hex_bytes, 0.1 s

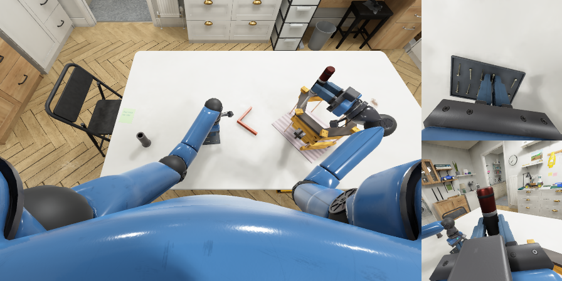R 397 470 450, -65 0 76, 76 0 65, 30. L 11 811 441, 0 100 -1, 15 -1 -99, 10. Base. Head 0 64. Camera 826, 0 90 44, 100 0 0

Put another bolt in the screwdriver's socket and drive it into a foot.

7E7800800800800800FFF8027F5800800800800DDA800800800800800
